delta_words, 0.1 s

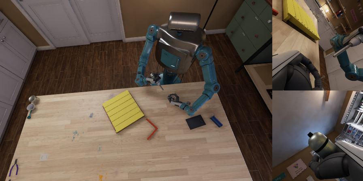R 155 873 593, 83 -36 43, 28 -41 -87, 0, tips 35 64 103, 20 38 68, 6 37 67. L 265 1062 497, -17 -4 98, 94 -32 15, 0, tips 18 -40 105, 19 -53 107, 7 -45 63. Base. Camera 1157, -5 89 45, 100 6 0

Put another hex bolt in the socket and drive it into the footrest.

R right 17 down 6 away 1 tipnear 2 ccw 3 tipright 1t499501499i501507490m500509490 L left 30 up 3 away 13 tipaway 7 tipleft 1t501496498i501504498m500501501
